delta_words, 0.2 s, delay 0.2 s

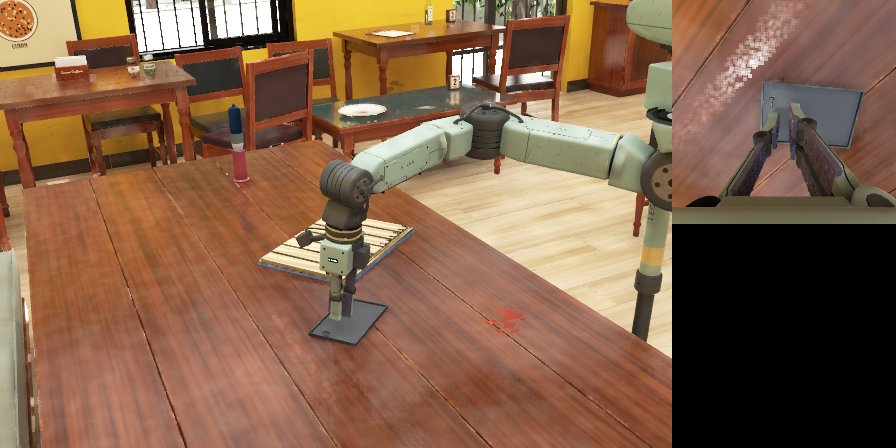R -27 641 1116, -10 99 4, 38 0 93, 11. Base. Camera 690, -2 39 92, 100 5 0

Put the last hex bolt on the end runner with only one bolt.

R left 3 down 8 near 23 tipaway 1 cw 20 tipleft 1 close 1 B500500500
